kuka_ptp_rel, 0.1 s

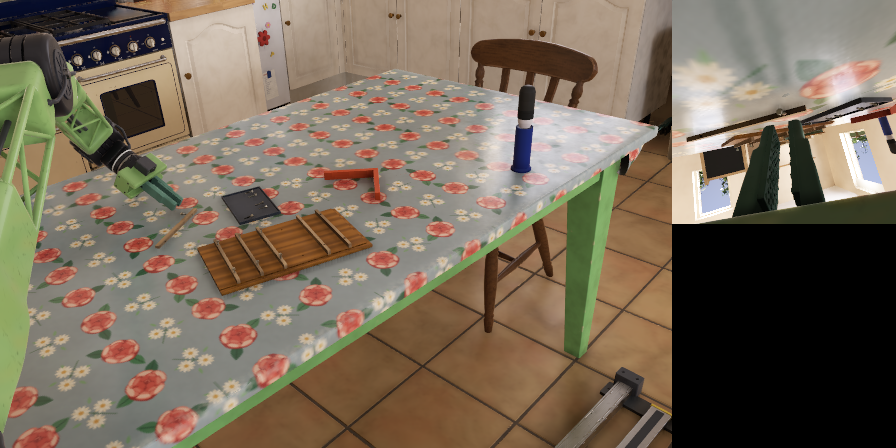R joints -17 71 57 -40 92 -39, 1001 131 22, -28 -77 -57, 94 -34 0, 12. Torso joints 609. Base. Camera -150 -360 633, 86 10 -50, 8 -99 -7

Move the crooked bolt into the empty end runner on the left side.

PTP_REL {A1 0.13, A2 0.10, A3 0.26, A4 -0.08, A5 -0.33, A6 0.14}
